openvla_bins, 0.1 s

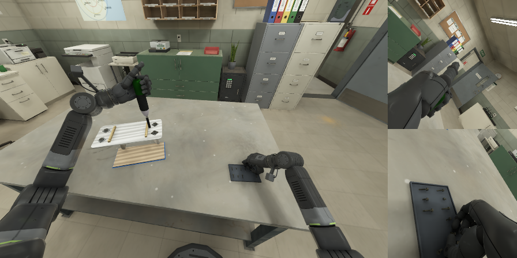R 302 221 691, 6 72 69, -67 -48 56, 3, tips 17 34 106, 18 60 107, 6 43 74, -10 40 66, -21 39 59. L -147 -163 464, 99 0 -11, -7 72 -69, 0, tips 66 -95 79, 22 -44 80, 5 -41 79, -11 -38 77, -29 -46 78. Base. Head 7 38. Camera 1379, -1 -76 -65

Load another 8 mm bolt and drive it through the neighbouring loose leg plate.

128 128 128 128 128 128 0 128 129 127 129 127 127 128 128 127 128 128 127 128 128 128 128 128 128 128 128 128 1 128 128 128 128 128 128 128 128 128 128 128 128 128 128 128 128 128 128 128 128
